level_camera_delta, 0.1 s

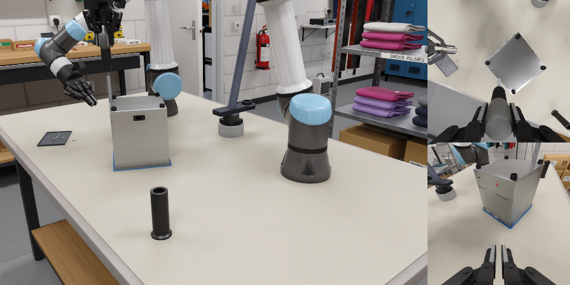R -452 361 1422, 67 62 -41, -55 5 -83, 8. L -326 123 1223, -1 100 -1, 88 1 -47, 34. Camera 1275, 0 35 94, 100 0 0

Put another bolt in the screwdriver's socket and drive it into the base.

R488515497502483519507 L500502500500500500490
